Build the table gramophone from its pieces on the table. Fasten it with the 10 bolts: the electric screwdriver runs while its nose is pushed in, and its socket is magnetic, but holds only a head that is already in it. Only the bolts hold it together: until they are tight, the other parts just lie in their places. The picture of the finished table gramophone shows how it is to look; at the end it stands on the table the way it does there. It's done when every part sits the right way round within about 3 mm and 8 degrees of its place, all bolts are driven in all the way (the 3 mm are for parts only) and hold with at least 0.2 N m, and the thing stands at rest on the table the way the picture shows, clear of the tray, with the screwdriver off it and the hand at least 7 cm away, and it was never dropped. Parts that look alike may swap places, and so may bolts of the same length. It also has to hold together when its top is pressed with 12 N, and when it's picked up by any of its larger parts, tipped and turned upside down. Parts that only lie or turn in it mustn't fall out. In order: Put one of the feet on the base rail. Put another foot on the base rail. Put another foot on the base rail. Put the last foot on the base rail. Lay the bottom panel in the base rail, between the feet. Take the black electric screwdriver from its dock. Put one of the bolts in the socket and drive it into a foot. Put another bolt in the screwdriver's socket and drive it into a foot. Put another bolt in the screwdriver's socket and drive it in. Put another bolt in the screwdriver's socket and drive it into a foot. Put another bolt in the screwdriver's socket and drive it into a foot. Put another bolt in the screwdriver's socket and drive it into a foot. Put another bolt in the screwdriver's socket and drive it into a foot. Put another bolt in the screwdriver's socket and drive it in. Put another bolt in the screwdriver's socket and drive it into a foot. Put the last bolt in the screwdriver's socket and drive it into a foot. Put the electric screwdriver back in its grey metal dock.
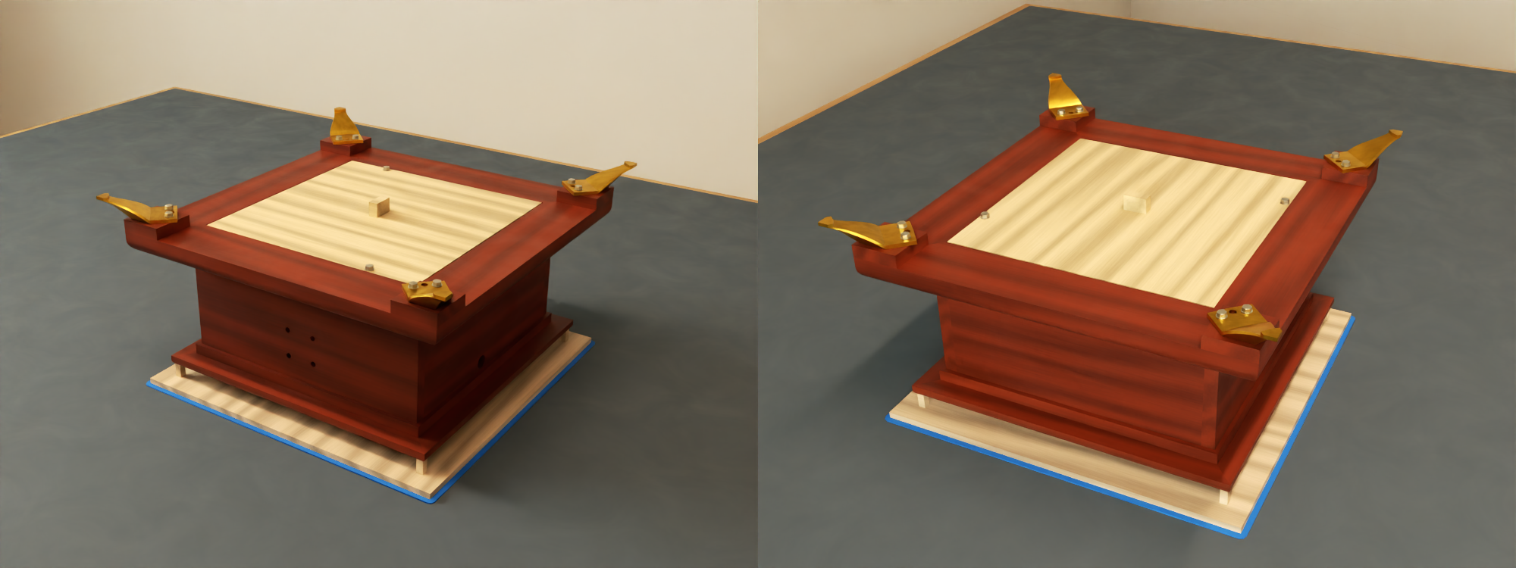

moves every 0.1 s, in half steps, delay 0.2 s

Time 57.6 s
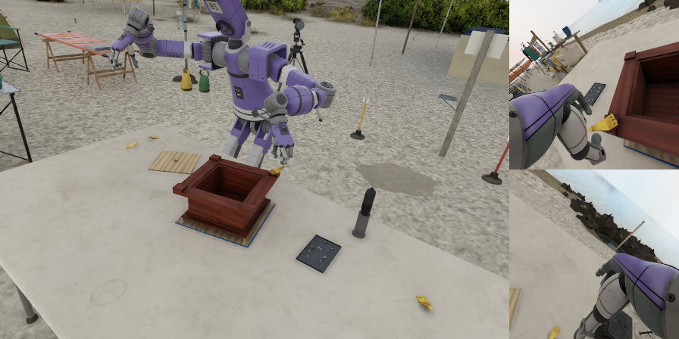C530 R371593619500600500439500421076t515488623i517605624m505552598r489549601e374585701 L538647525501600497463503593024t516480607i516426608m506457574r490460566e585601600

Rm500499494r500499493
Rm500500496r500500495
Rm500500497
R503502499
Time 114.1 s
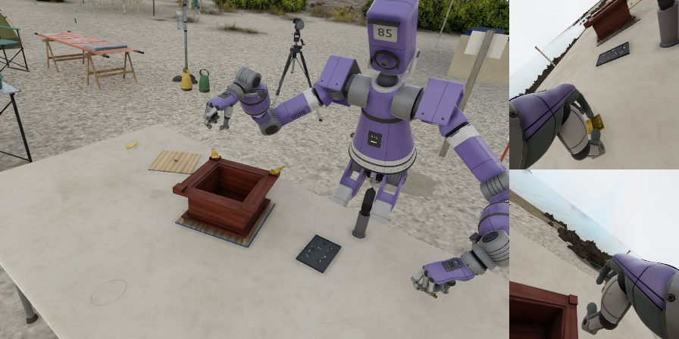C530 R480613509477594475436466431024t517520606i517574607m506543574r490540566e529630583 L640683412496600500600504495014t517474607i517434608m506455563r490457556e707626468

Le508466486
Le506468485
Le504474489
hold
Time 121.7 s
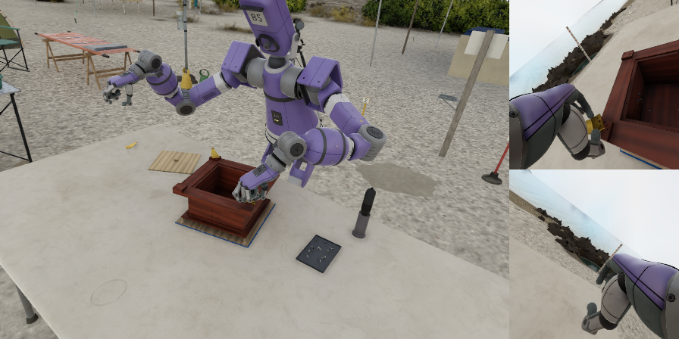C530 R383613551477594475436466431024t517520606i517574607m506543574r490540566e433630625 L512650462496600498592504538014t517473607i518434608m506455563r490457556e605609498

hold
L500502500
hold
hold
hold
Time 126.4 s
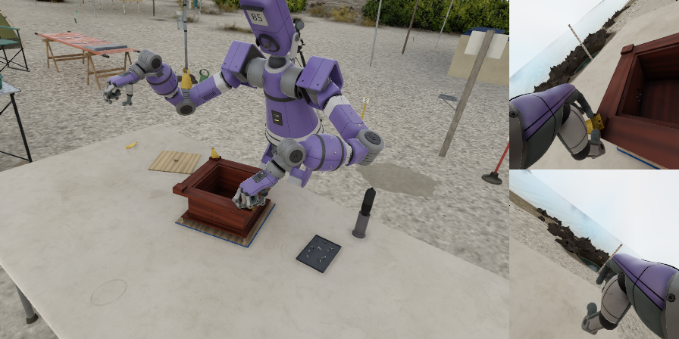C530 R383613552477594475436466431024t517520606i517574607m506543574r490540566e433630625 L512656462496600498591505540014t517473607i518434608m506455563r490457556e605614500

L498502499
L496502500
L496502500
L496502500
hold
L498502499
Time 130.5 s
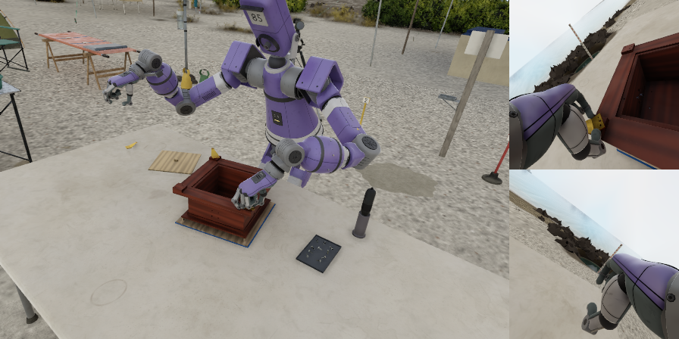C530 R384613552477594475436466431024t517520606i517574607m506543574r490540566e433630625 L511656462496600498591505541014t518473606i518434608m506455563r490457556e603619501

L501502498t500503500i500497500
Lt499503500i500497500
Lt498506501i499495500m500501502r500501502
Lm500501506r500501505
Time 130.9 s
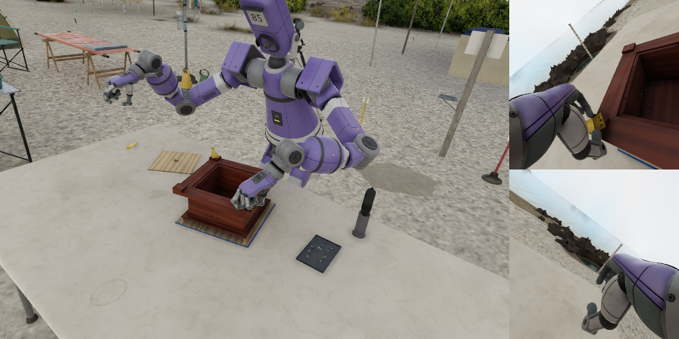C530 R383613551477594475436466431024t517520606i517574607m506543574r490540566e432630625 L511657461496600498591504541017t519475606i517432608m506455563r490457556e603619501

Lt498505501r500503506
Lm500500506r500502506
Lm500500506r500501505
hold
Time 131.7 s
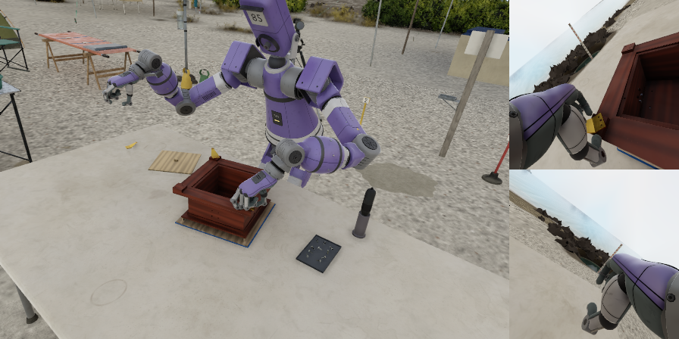C530 R383613551477594475436466431024t517520606i517574607m506543574r490540566e433630625 L512656462496600499591504541026t516482607i517427608m506456574r490460565e603619501

L519458490
L518464492
L514478496
L506490497
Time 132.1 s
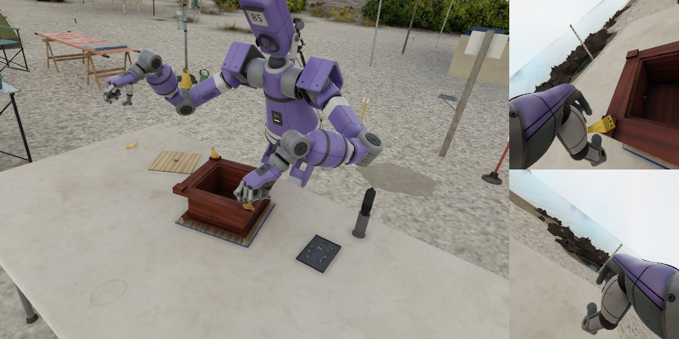C530 R384613552477594475436466431024t517520606i517574607m506543574r490540566e433630625 L515648460496600498591505541025t516481607i517426608m506456574r490460566e605616500

L501496498
hold
hold
hold
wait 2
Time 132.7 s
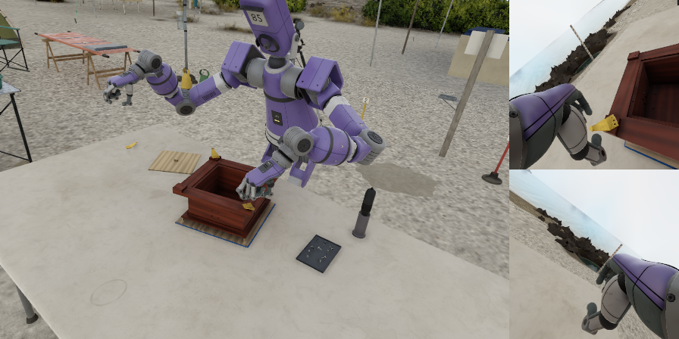C530 R383613552477594475436466431024t517520606i517574607m506543574r490540566e433630625 L516646460496600498591504541024t516481607i517426608m506456574r490460566e606614500

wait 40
R497510510499506497500 L502496497500498500500
R492522526499516495500 L507490492499496502500
R491540543499528490500 L509484489498492503500
R490556559498538487500 L509478484495490504500
R486566565499544486500 L512472479494486506500
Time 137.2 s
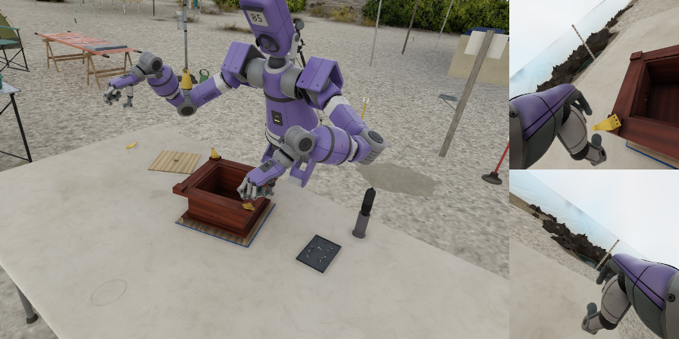C530 R383615554477594476431467435024t517520606i517574607m506543574r490540566e434632627 L516645459495600498590505542024t516481607i517426608m506456574r490460566e606614500

R485568567499546486500 L514464476493482508500
R485570570500548484500 L516460472493480508500
R486572573500548484500 L516460472492480509500
R485572574501548487500 L516458472492480509500
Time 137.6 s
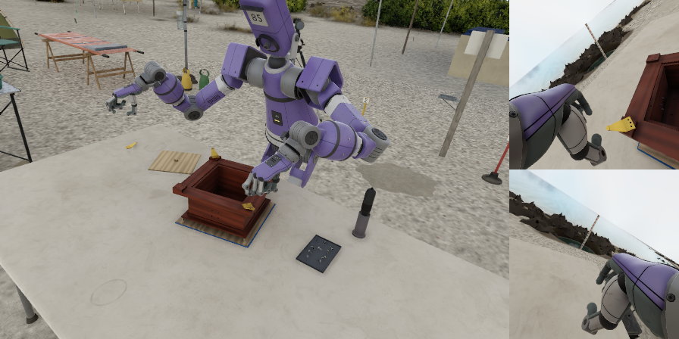C530 R380630570481597482410476464024t517520606i517574607m506543574r490540566e440639633 L519638454491599493584512553024t516481607i517426608m506456574r490460566e609611501

R485572574502548488500 L517456470493480508500
R483570573502550488500 L517456470492480509500
R483570571502550488500 L516458472491480508500
R484570572503550490500 L516458472491478508500
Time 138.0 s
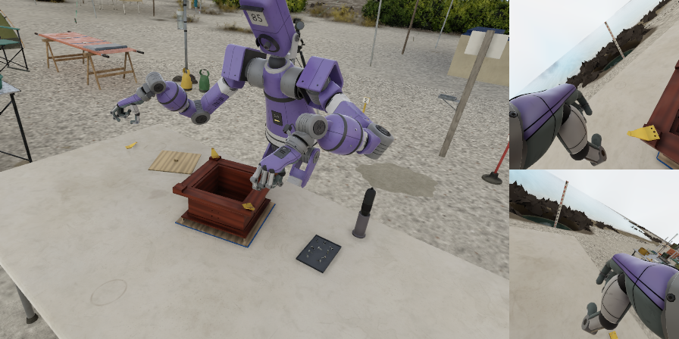C530 R377644584485598487401485494024t517520606i517574607m506543574r490540566e448645638 L522629448486598487576519563024t516481607i517426608m506456574r490460566e611609501

R485572570503548490500 L514456471492480509500
R486570568503548490500 L512464475493482508500
R486570568505548491500 L513468477494484506500
R484570572507548492500 L511472481495486504500
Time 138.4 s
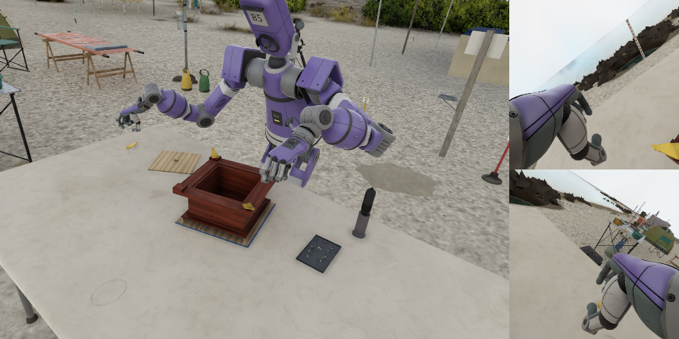C530 R373661602491599493407494535024t517520606i517574607m506543574r490540566e453649639 L526619441482596477562529573024t516481607i517426608m506456574r490460566e612607501

R484572572506550494500 L511478485495488504500
R484570569506548494500 L506486490496492502500
R483564562506542494500 L504490493498496503500
R487548548505532496500 L502494497499498502500
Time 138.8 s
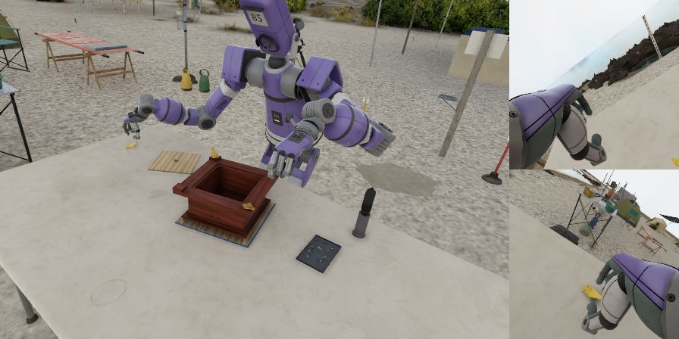C530 R370677618495600499425497566024t517520606i517574607m506543574r490540566e455651637 L528613437481594472553534578024t516481607i517426608m506456574r490460566e612606500

R492530530504522498500 L501498498
R497514514
R498504503
hold
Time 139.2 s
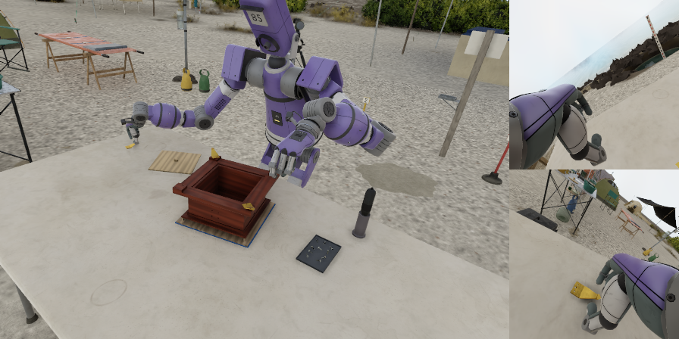C530 R368686627499600503441497581024t517520606i517574607m506543574r490540566e453650634 L528612436481594471552535578024t516481607i517426608m506456574r490460566e612606500

R500500500
R500500500500502500500
hold
hold
hold
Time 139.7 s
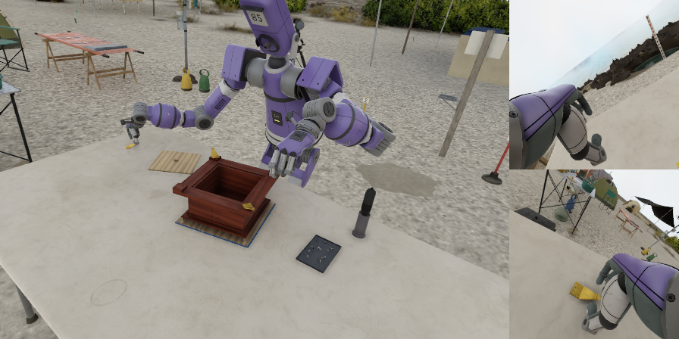C530 R368686627498600503442497581024t517520606i517574607m506543574r490540566e453650634 L528612436481594471552535578024t516481607i517426608m506456574r490460566e612606500

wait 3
R491506500
R480514498
R476518498
R480520498
R487520499
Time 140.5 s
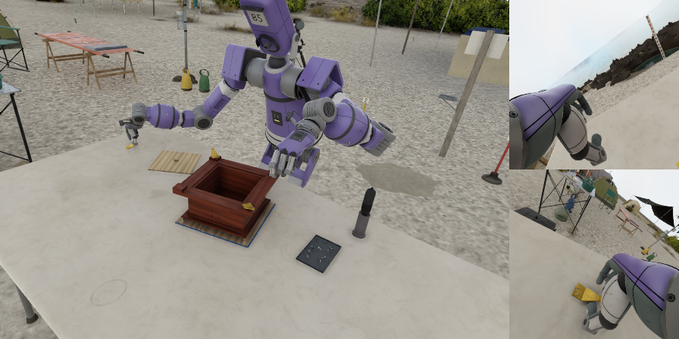C530 R366687627499600503442497581024t517520606i517574607m506543574r490540566e451649632 L529612436481594471552535578024t516481607i517426608m506456574r490460566e612606500

R493518500
R497516501
R500516500
R500510500
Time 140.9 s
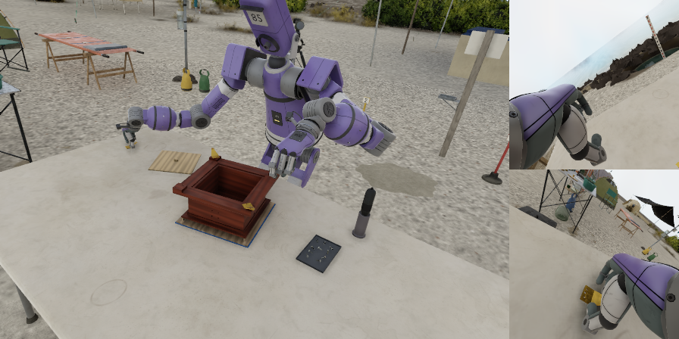C530 R363692627499600503442497581024t517520606i517574607m506543574r490540566e449648631 L528612436481594471552535578024t516481607i517426608m506456574r490460566e612606500

R500504500
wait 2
Rt500500501
hold
Rt500499501
R500502500
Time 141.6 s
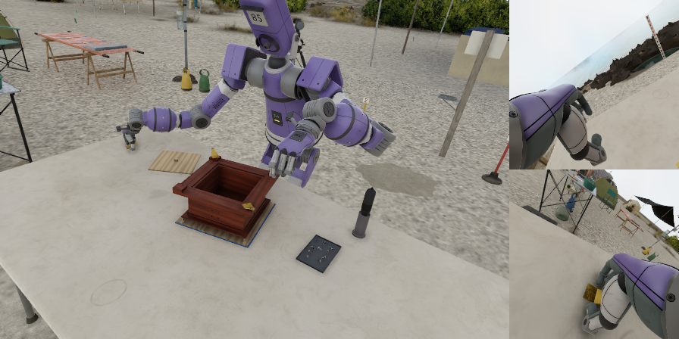C530 R363694627499600503442497581024t516520606i517574607m506543574r490540566e450648630 L528612436481594471552535578024t516481607i517426608m506456574r490460566e612606500

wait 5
Rt500502500i500496500
Rt500504500i500495500
Ri500495500
Rt501504500i501495500
Rt501503500i501495500
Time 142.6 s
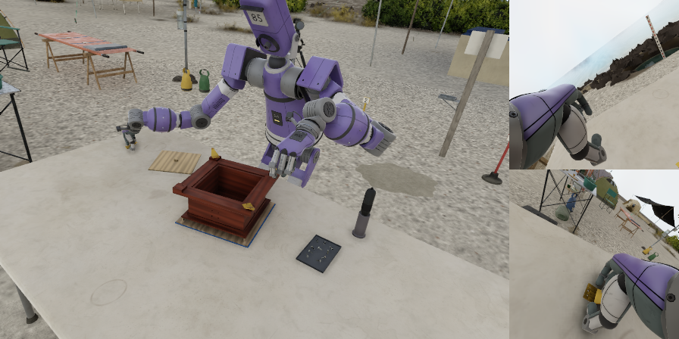C530 R363694626499600503442497581021t516521606i517571607m506543574r490540566e450648630 L529612436481594471552535578024t516481607i517426608m506456574r490460566e612606500

Rt501503500i501495500
Rt500503500i500495500
Rt500503500i500495500
Rt500501499i500498499
Rt501504498i501496497m500500497r500500498
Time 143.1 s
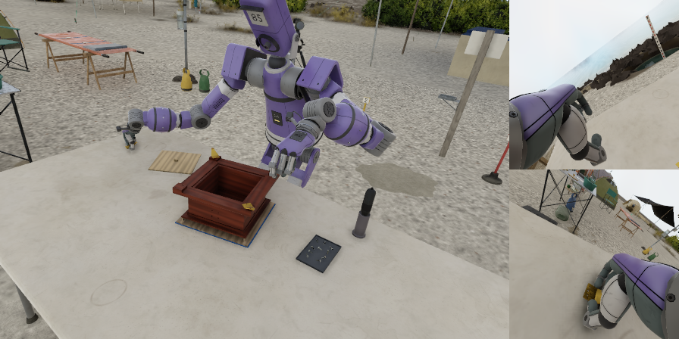C530 R363694627499600503442497581014t517525606i518565608m506543574r490540566e450648630 L529612436481594471552535578024t516481607i517426608m506456574r490460566e612606500

Rt500506497i501493496r500500497
Rt500506498m500500497r500500497
R499502502t500505498m500500497r500500497
Rm500500497r500500497
Rm500500497r500500497
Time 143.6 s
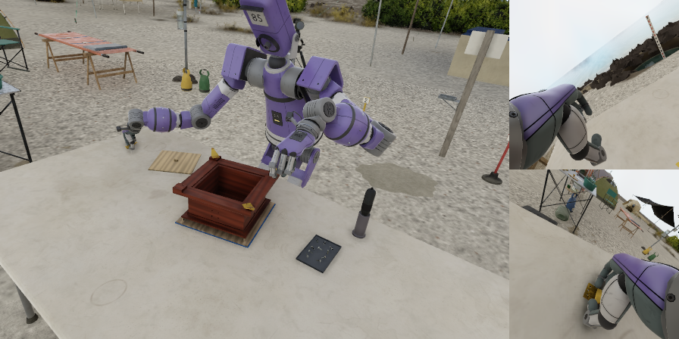C530 R363694626499600503442497581013t517526606i517566608m506543571r490540563e450648630 L529612436481594471552535578024t516481607i517426608m506456574r490460566e612606500

Rm500500497r500501497
Rm500500497r500501497
Rm500500497
Rm500500497r500501498
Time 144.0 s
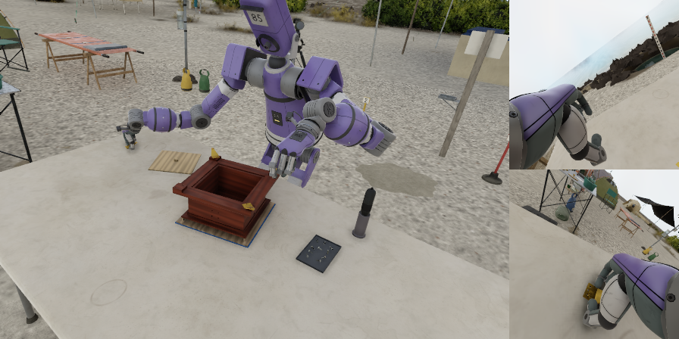C530 R363694627499600503442497581013t517526607i517566608m506543568r490540560e450648630 L529612436481594471552535578024t516481607i517426608m506456574r490460566e612606500

Rm500501498e512510468
Rr500501499
Rm500501499r500501499
hold
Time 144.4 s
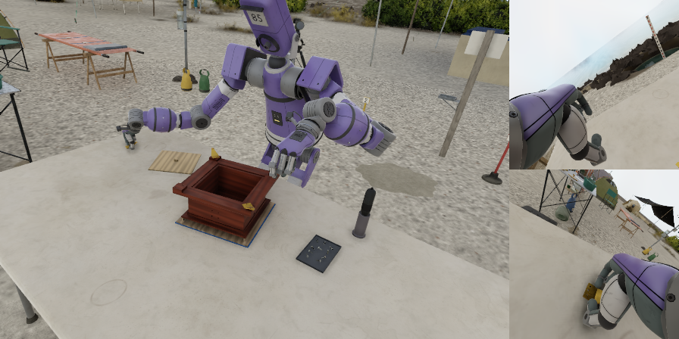C530 R362694627498600503442497581013t517526607i517566608m506544563r490542557e450649628 L528612436481594471552535578024t516481607i517426608m506456574r490460566e612606500

Rt499504498
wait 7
R501498498
R502482497500498500500
R508466491500494500500
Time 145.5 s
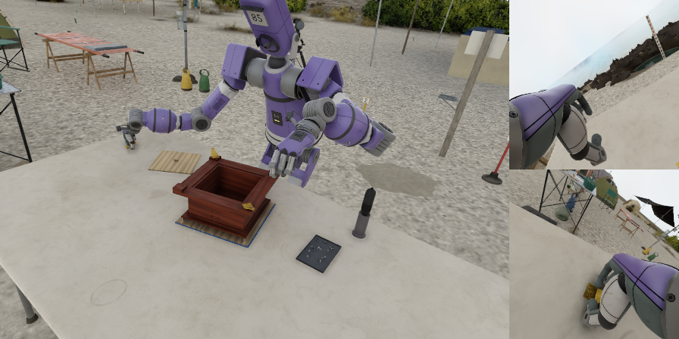C530 R363694627498600503442497581014t517526607i517566608m506545563r490543556e451649626 L529612436481594471552535578024t516481607i517426608m506456574r490460566e612606500

R520456470500482500500
R532454447500470500500
R542458434501460498500
R547460426499454497500
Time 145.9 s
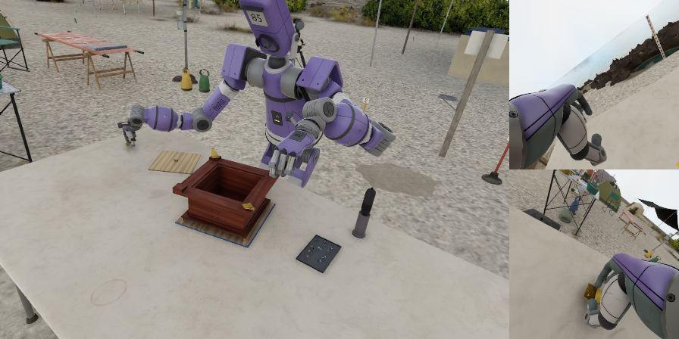C530 R364689625498600503439497579014t517526607i517566608m506545563r490543556e453651627 L528612436481594471552535578024t516481607i517426608m506456574r490460566e612606500

R551462419499452497500
R552464417499452497500
R549464418499450497500
R548462419499450497500e506502506
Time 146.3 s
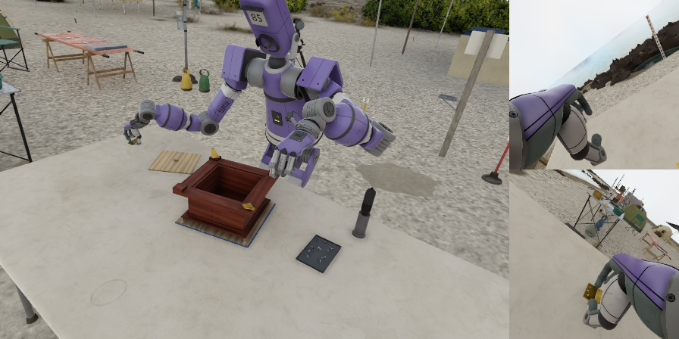C530 R375678608498600503415497553014t517526607i517566608m506545563r490543556e460655628 L528612436481594471552535578024t516481607i517426608m506456574r490460566e612606500

R550462420499450497500
R554460418499450497500
R554460418499452497500
R552460417499452497500
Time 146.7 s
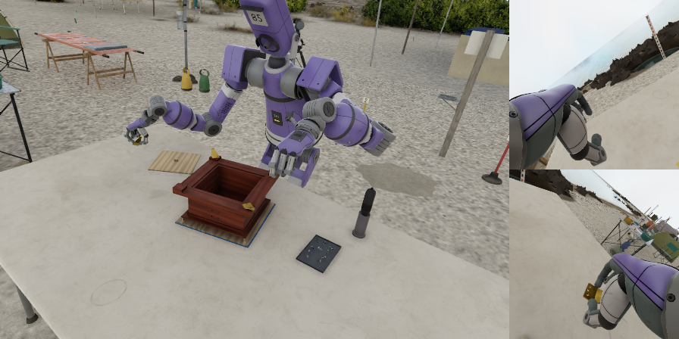C530 R386670590498600502402498517014t517526607i517566608m506545563r490543556e462656629 L528612436481594471552535578024t516481607i517426608m506456574r490460566e612606500

R554460418497450498500
R553458420497450498500
R552460421499450497500
R551460419499450497500
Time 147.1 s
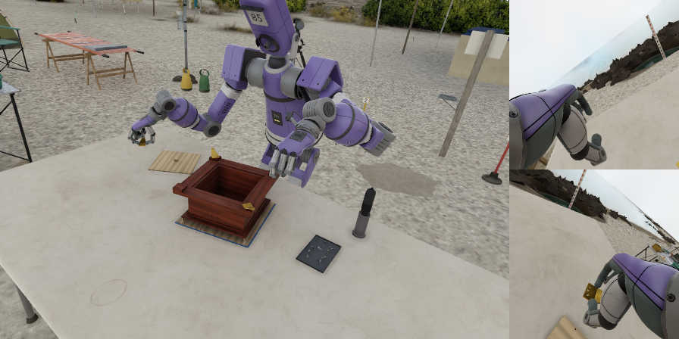C530 R397663575499600502401499486014t517526607i517566608m506545563r490543556e461656625 L528612436481594471552534578024t516481607i517426608m506456574r490460566e612606500

R549462418498450499500
R551462414498450499500t499505497
R550462416498450499500
R550462416498452499500
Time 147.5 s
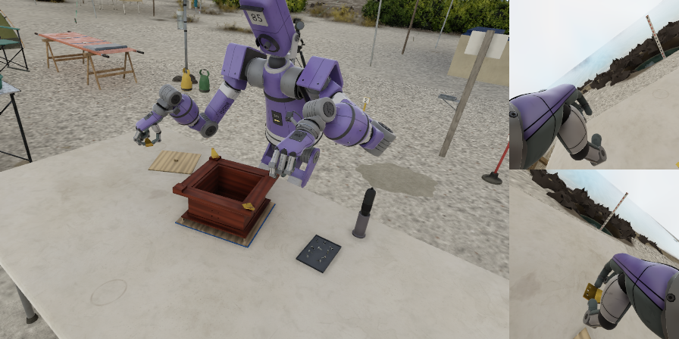C530 R410653555499600501416500446014t517526607i517566608m506545563r490543556e457653618 L528612436481594471552534578024t516481607i517426608m506456574r490460566e612606500

R550462416498452499500
R550466416498450499500
R555470412497448498500
R555478412497450498500
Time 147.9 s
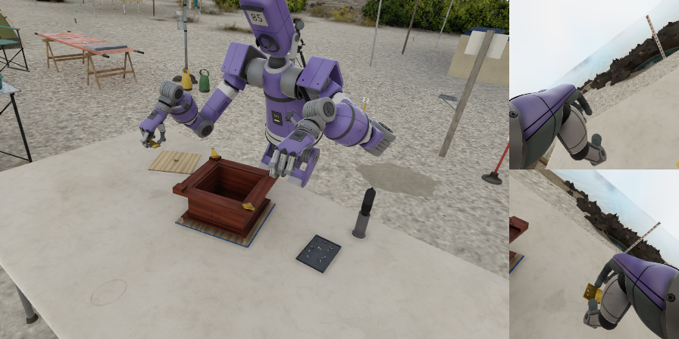C530 R421645537499600500441500419014t517526607i517566608m506545563r490543556e453648606 L528612436481594471552535578024t516481607i517426608m506456574r490460566e612606500

R555490412498450499500
R557500408497448501500e493468457
R555514412497450501500e486468469
R557524413496450500500e486464469
